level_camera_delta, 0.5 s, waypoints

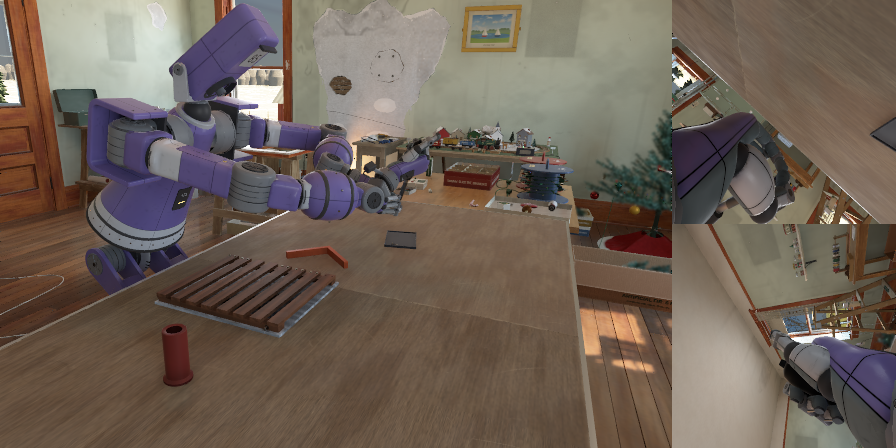R 211 125 1215, 15 -73 67, 99 7 -15, 0, tips 67 95 80, 21 35 77, 5 29 62, -11 27 57. L 188 317 1257, 90 14 41, -31 -48 82, 0, tips 18 -40 106, 19 -52 108, 7 -45 63, -10 -43 56. Base. Camera 1237, 1 29 96, 100 -2 0

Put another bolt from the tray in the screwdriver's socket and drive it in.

R500499501500500500500t497501500i500500497m500501498r500501498 L499498503500499500500t503484489i503514490r500500500 B500500500
